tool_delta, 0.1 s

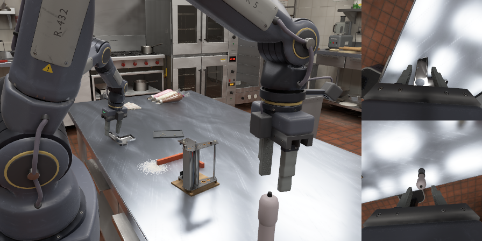R 159 252 491, 0 100 0, 28 0 -96, 50. L -319 484 1390, -19 98 8, 66 7 75, 50. Base. Camera 529, 0 30 96, 100 0 0

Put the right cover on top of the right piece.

R500500500 L500500502 B500500500
